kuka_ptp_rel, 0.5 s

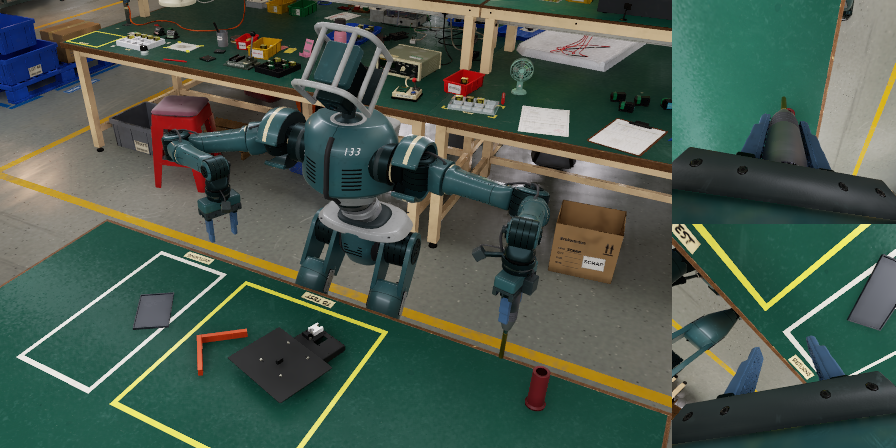R joints 68 68 -63 135 -91 100 0, 319 -249 171, 0 0 -100, 91 -42 0, 60. L joints 87 85 -68 79 -93 108 -106, 377 586 257, 0 -2 -100, -98 18 0, 37. Torso joints 352. Base. Camera 1550 816 1202, -74 -42 -53, -49 87 -1

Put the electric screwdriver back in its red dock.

R: PTP_REL {A1 -0.02, A2 0.06, A3 0.01, A4 0.02, A5 0.00, A6 -0.04, A7 -0.04}
L: PTP_REL {A1 0.60, A2 -1.74, A3 1.55, A4 -17.49, A5 -6.75, A6 -0.27, A7 -16.84}
L: GRIP(0.0)
